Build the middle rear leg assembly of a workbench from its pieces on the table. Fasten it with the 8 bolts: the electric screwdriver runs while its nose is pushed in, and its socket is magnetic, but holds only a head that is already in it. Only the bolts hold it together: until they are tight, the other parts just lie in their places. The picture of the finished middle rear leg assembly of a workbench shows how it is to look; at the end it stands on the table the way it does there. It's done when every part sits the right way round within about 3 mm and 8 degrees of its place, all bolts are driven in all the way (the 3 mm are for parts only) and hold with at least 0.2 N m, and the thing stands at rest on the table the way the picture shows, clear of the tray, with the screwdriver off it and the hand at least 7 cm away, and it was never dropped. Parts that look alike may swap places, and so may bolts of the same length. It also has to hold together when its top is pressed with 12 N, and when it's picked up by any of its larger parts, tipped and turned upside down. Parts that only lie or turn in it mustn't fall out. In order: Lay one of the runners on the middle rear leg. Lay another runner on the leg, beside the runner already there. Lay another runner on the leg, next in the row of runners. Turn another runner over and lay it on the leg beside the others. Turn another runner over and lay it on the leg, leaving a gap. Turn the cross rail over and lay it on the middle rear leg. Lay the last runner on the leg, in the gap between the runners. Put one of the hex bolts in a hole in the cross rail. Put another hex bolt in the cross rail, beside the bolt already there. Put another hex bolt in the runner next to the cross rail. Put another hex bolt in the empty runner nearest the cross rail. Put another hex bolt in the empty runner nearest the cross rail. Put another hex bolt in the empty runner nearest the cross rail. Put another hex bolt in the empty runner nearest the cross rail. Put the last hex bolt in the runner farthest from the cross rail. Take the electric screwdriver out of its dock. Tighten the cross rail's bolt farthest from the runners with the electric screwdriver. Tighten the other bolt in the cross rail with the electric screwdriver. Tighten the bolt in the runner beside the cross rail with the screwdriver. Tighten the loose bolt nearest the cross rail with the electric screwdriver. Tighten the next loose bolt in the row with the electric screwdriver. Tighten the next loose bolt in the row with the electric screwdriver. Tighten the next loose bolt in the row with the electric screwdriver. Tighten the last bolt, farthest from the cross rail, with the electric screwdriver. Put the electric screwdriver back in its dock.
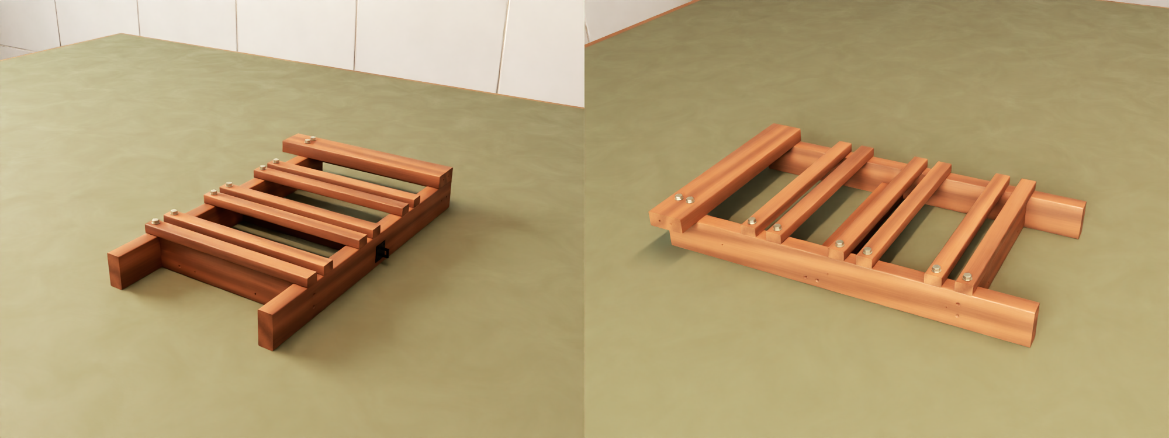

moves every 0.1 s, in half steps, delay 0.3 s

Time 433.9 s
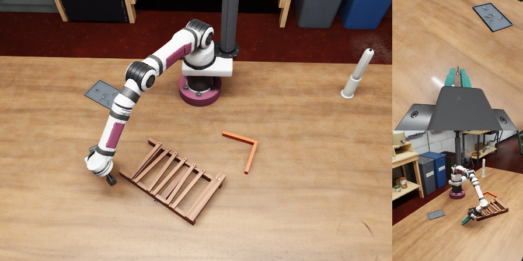C557 R408771406469575559589500546013

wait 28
R500498500
R500492500
R500484500
R500470500
R501454501
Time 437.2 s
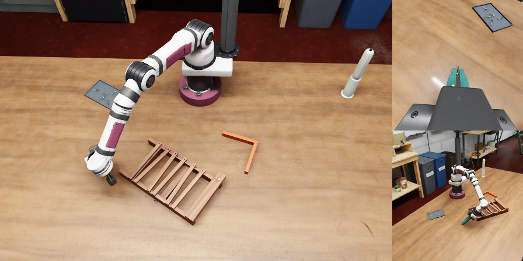C557 R408771406469575559589500546006

R504442501
R508438500499500496500
R528448494493498487500
R549464490486496480500
R572480484477494472500
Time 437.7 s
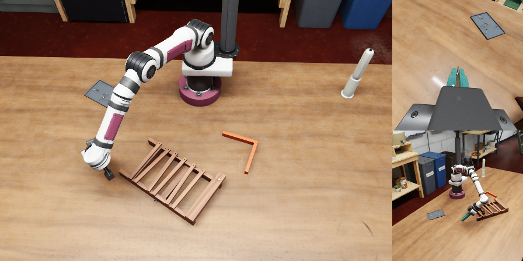C557 R409759406469575558588500547006

R590494477470494465500
R603500472466492461500
R611502469463490461500
R616500471460490461500
R616496471460490461500
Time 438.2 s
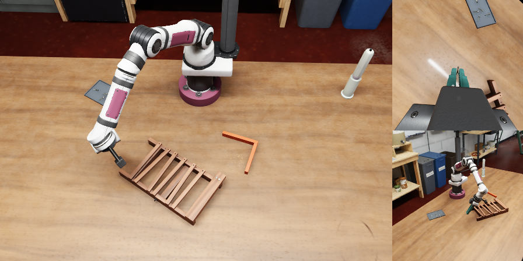C557 R426753402485590541584490553006

R613496471460490461500
R611498469459490462500
R611500469457490464500
R609498469457490464500
R603496472457490466500
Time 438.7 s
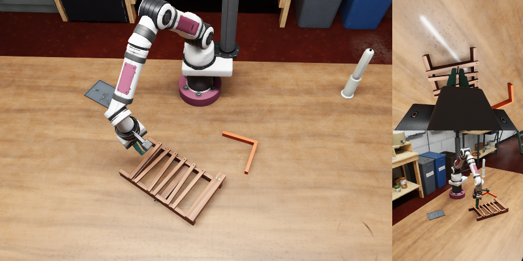C557 R457752394515599507573484566006

R600496475457490469500
R592498478460492472500
R583500478464494476500
R565506483472494480500
R545514488479496485500
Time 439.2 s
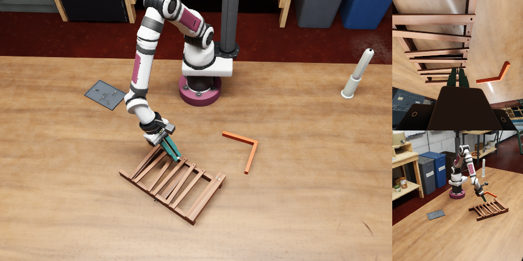C557 R485751387543587474563492578006

R525518491487498490500
R511520497
R504514499
R501508499
R500504500
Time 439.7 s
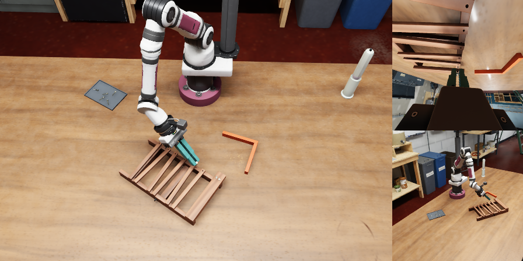C557 R498754384554574461559500581006

hold
hold
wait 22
R503502497497500500500
R504502496496500501500
R510502493494500503500
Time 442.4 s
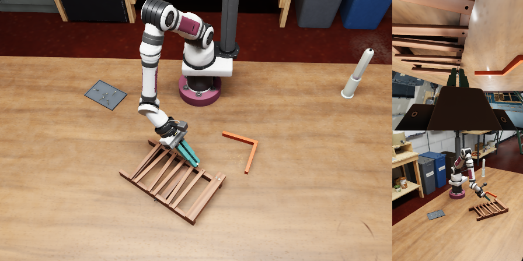C557 R498756384555574461559499581006

R515502490494500503500
R515502490494500503500
R511502491494500503500
R508502494
hold
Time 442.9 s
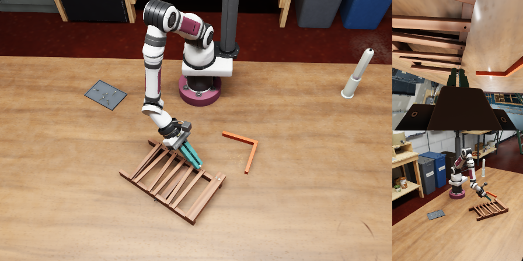C557 R500756382553573458559504581006

R501500499
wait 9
R500502500
R500504500
R500504500
R500504500
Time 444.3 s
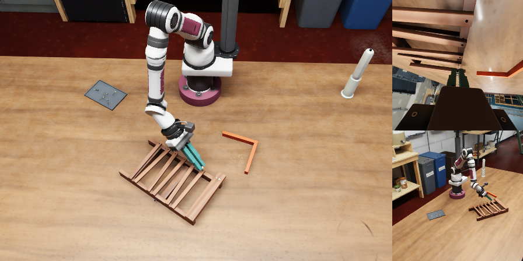C557 R502757381553573456559506581006

R500506500
R500506500
R500504500
R500502500
R500502500
